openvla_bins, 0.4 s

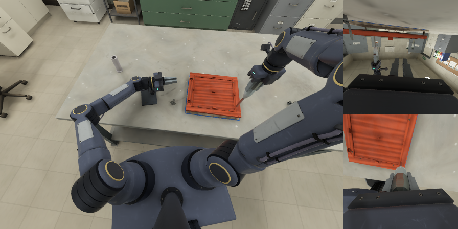R 367 -119 595, 0 45 89, 99 -12 6, 34. L 18 -204 773, 99 -12 6, -14 -88 45, 11. Base. Camera 689, 0 -45 -89

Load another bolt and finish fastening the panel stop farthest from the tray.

129 129 130 128 128 128 2 128 128 128 128 128 128 25 128 128 128
